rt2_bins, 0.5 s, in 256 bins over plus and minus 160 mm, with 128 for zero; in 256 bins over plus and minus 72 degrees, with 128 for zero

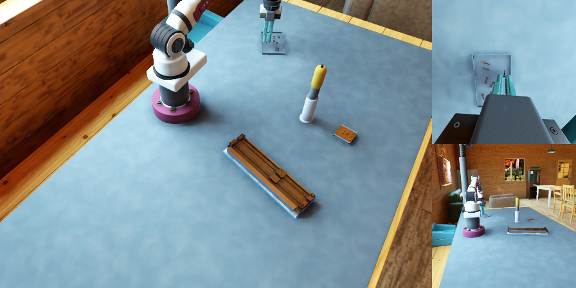R 107 486 35, 6 -12 -99, -90 -43 0, 6. Camera 606 -670 946, -33 51 -80, 84 55 0

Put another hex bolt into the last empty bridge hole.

0 130 125 129 128 128 128 255
